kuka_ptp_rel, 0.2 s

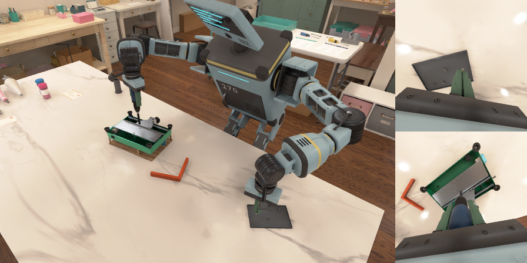R joints 136 47 -90 96 -80 100 -121, 536 -265 228, 1 0 -100, -17 -99 0, 34. L joints 126 58 -107 88 -86 76 41, 550 390 48, 0 -3 -100, 21 -98 3, 2. Torso joints 346. Base. Camera 1126 597 827, -61 -52 -60, -65 76 1

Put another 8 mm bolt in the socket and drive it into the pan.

R: PTP_REL {A1 2.14, A2 -2.44, A3 1.73, A4 -1.73, A5 2.16, A6 3.04, A7 1.41}
R: GRIP(0.2)
L: PTP_REL {A1 -0.52, A2 1.36, A3 2.96, A4 0.16, A5 5.88, A6 0.41, A7 -11.20}
L: GRIP(0.3)
SET_torso({t1 2.4})
